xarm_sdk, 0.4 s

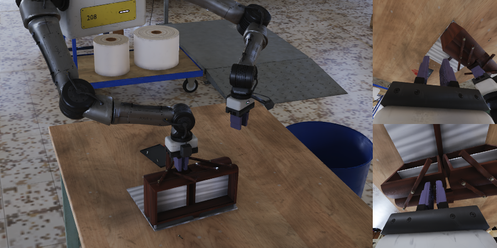R 469 37 179, 0 0 -100, 21 98 0, 10. L 490 258 278, 0 0 -100, 28 -96 0, 26. Base. Camera 1778 -906 1174, -71 52 -46, 58 81 2
right.set_servo_cartesian([468.5, 37.0, 178.6, 180.0, -0.2, 167.7])
right.set_gripper_position(89)
left.set_servo_cartesian([489.8, 257.7, 278.5, -179.9, 0.2, 16.1])
left.set_gripper_position(234)
base.move(0.0, 0.0, 0.0)

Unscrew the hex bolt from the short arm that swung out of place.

right.set_servo_cartesian([468.0, 36.4, 178.5, 180.0, -0.3, 112.2])
right.set_gripper_position(0)
left.set_servo_cartesian([489.6, 257.8, 278.6, -179.9, 0.2, 16.1])
base.move(0.1, 0.2, 0.0)
